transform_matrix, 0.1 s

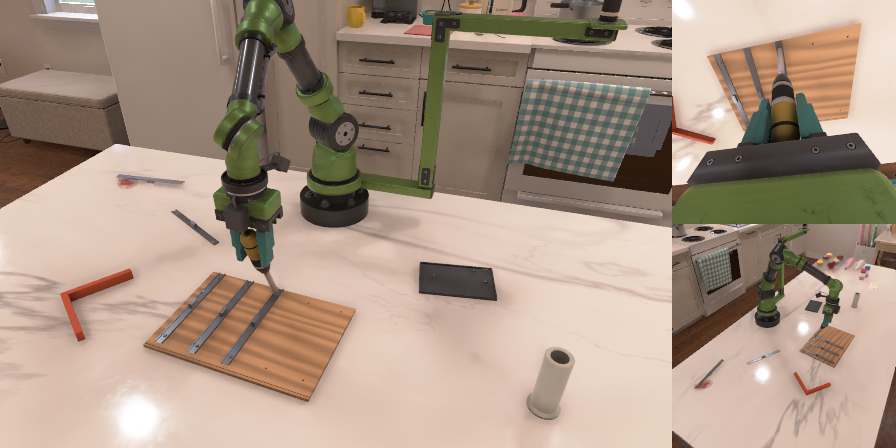R 408 2 147, -4 -1 -100, 4 100 -1, 35. Camera 988 351 632, -79 -28 -54, -33 95 -1
matrix: -0.999 0.036 -0.038 0.408 0.036 0.999 -0.013 0.002 0.037 -0.015 -0.999 0.147; gripper: 0.035

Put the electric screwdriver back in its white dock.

matrix: -0.997 0.041 -0.066 0.415 0.041 0.999 -0.006 0.002 0.066 -0.008 -0.998 0.146; gripper: 0.001
